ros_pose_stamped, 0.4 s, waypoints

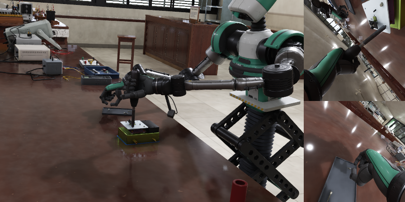R 619 -318 22, 17 -3 -99, 87 -46 16, 2, tips 18 34 107, 18 59 108, 6 43 74, -10 40 66, -21 39 59. L 706 103 201, 99 -9 -11, 10 98 14, 0, tips 35 -64 103, 20 -39 66, 5 -38 66, -10 -34 61, -22 -33 59. Base. Camera 1106 1400 540, -37 -89 -26, -93 36 8
right_pose: {position: {x: 0.6194, y: -0.3177, z: 0.0225}, orientation: {x: 0.853, y: 0.514, z: 0.064, w: 0.055}}
right_gripper: {position: 0.0019}
right_thumb: {thumb_x: 0.0176, thumb_y: 0.0344, thumb_z: 0.1067}
right_index: {index_x: 0.0181, index_y: 0.0595, index_z: 0.1080}
right_middle: {middle_x: 0.0064, middle_y: 0.0430, middle_z: 0.0743}
right_ring: {ring_x: -0.0098, ring_y: 0.0403, ring_z: 0.0659}
right_little: {little_x: -0.0209, little_y: 0.0387, little_z: 0.0594}
left_pose: {position: {x: 0.7056, y: 0.1035, z: 0.2008}, orientation: {x: 0.086, y: 0.740, z: 0.019, w: 0.667}}
left_gripper: {position: 0.0000}
left_thumb: {thumb_x: 0.0349, thumb_y: -0.0644, thumb_z: 0.1027}
left_index: {index_x: 0.0202, index_y: -0.0395, index_z: 0.0657}
left_middle: {middle_x: 0.0051, middle_y: -0.0382, middle_z: 0.0661}
left_ring: {ring_x: -0.0095, ring_y: -0.0344, ring_z: 0.0614}
left_little: {little_x: -0.0223, little_y: -0.0327, little_z: 0.0587}
base: {forward: 0.0000, left: 0.0000, turn_left: 0.000}

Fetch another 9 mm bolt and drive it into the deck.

right_pose: {position: {x: 0.6194, y: -0.3178, z: 0.0226}, orientation: {x: 0.853, y: 0.514, z: 0.064, w: 0.055}}
right_thumb: {thumb_x: 0.0177, thumb_y: 0.0343, thumb_z: 0.1067}
right_index: {index_x: 0.0180, index_y: 0.0591, index_z: 0.1079}
right_middle: {middle_x: 0.0063, middle_y: 0.0432, middle_z: 0.0746}
right_ring: {ring_x: -0.0099, ring_y: 0.0403, ring_z: 0.0661}
right_little: {little_x: -0.0206, little_y: 0.0388, little_z: 0.0594}
left_pose: {position: {x: 0.7040, y: 0.1056, z: 0.2013}, orientation: {x: 0.085, y: 0.741, z: 0.019, w: 0.666}}
left_thumb: {thumb_x: 0.0344, thumb_y: -0.0654, thumb_z: 0.1021}
left_index: {index_x: 0.0212, index_y: -0.0454, index_z: 0.0587}
left_middle: {middle_x: 0.0053, middle_y: -0.0451, middle_z: 0.0590}
left_ring: {ring_x: -0.0105, ring_y: -0.0415, ring_z: 0.0547}
left_little: {little_x: -0.0223, little_y: -0.0397, little_z: 0.0487}
